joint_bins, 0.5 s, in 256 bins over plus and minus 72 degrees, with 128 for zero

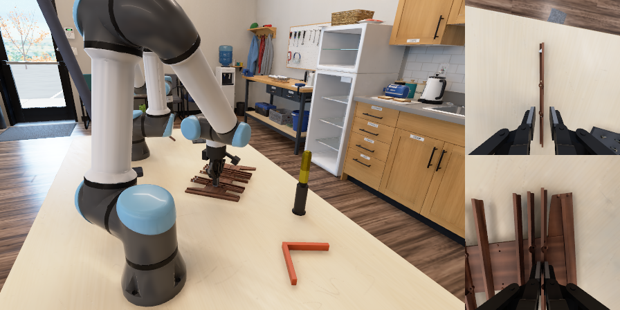R joints 35 11 128 138 90 81, 340 -58 47, 0 0 -100, -71 -70 0, 3. L joints -74 -6 140 134 90 -154, 281 708 73, 0 0 -100, 98 17 0, 22. Camera 38 -926 521, 36 85 -37, 92 -38 3

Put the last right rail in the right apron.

128 129 128 129 128 128 1 128 128 128 128 128 128 65
